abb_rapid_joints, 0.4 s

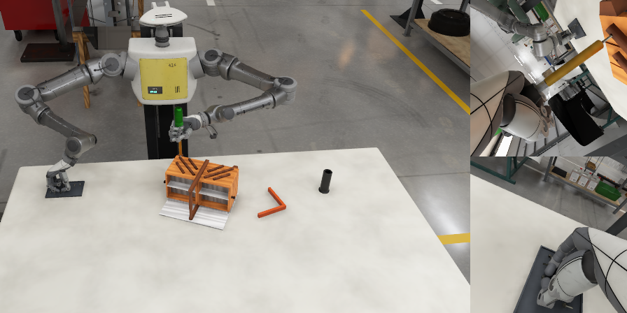R joints 35 74 -59 123 43 -100 158, 533 -459 9, 21 7 -97, -9 -99 -9, 0, tips 18 40 122, 19 61 124, 7 47 80, -11 44 71. L joints 66 65 -62 118 -122 4 119, 602 22 291, 89 -44 -5, 45 89 5, 0, tips 22 -64 115, 22 -41 73, 6 -39 73, -11 -36 67. Torso joints 635. Base. Camera 2077 -5 1333, -78 15 -60, 15 99 5
T_ROB_R: MoveAbsJ [35.4,74.3,-59.3,123.0,43.5,-99.6,157.8], vmax, fine, tool0;
T_ROB_R: g_MoveTo 0.0;
T_ROB_R: Set_thumb [17.9,39.8,122.2];
T_ROB_R: Set_index [19.3,61.1,123.9];
T_ROB_R: Set_middle [7.0,46.9,80.0];
T_ROB_R: Set_ring [-10.6,43.5,71.2];
T_ROB_L: MoveAbsJ [66.1,65.3,-62.4,117.7,-122.3,4.1,118.7], vmax, fine, tool0;
T_ROB_L: g_MoveTo 0.0;
T_ROB_L: Set_thumb [22.4,-63.8,115.4];
T_ROB_L: Set_index [21.7,-41.1,72.7];
T_ROB_L: Set_middle [5.9,-39.5,73.3];
T_ROB_L: Set_ring [-10.6,-35.9,67.1];
Set_torso [635.0];
Set_base [0.0,0.0,0.0];

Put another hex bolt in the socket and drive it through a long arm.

T_ROB_R: Set_thumb [17.6,40.0,122.2];
T_ROB_R: Set_index [19.2,60.7,123.5];
T_ROB_R: Set_middle [6.1,47.1,80.0];
T_ROB_R: Set_ring [-10.6,43.6,71.6];
T_ROB_L: MoveAbsJ [65.7,65.3,-62.3,118.0,-122.1,4.4,118.6], vmax, fine, tool0;
T_ROB_L: Set_thumb [24.5,-71.2,109.7];
T_ROB_L: Set_index [22.5,-48.9,60.0];
T_ROB_L: Set_middle [6.7,-48.5,62.3];
T_ROB_L: Set_ring [-11.6,-46.9,59.1];
Set_base [0.0,-0.1,0.0];
